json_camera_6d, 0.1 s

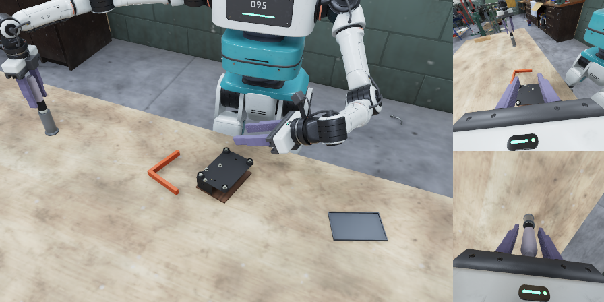R -635 -176 1318, 2 73 69, 15 -68 72, 52. L 49 -46 1061, -74 1 68, 55 -57 61, 50. Base. Camera 918, -1 -73 -68
{"right": {"position": [-0.635, -0.176, 1.318], "rotation": [-0.989, -0.086, 0.120, 0.147, -0.681, 0.717], "gripper": 0.052}, "left": {"position": [0.049, -0.046, 1.061], "rotation": [-0.397, -0.819, -0.416, 0.547, -0.574, 0.609], "gripper": 0.050}, "base": [0.000, 0.000, 0.000]}

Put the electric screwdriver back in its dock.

{"right": {"position": [-0.635, -0.176, 1.319], "rotation": [-0.989, -0.087, 0.120, 0.147, -0.681, 0.717], "gripper": 0.052}, "left": {"position": [0.049, -0.045, 1.061], "rotation": [-0.398, -0.818, -0.415, 0.547, -0.575, 0.609], "gripper": 0.050}, "base": [0.000, 0.000, 0.000]}
